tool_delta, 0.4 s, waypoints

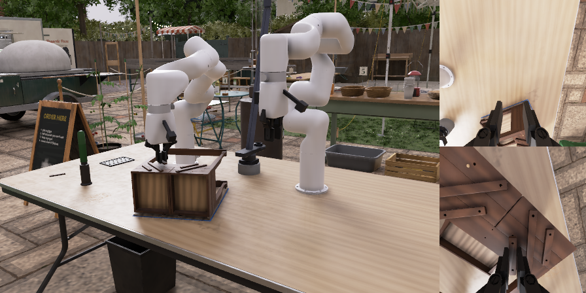R -208 350 1343, -1 100 0, -87 -1 -50, 11. L 152 244 1184, 0 100 0, -60 0 -80, 32. Camera 544, -1 23 97, 100 3 0

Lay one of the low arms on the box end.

R502500508500500499489 L500500500
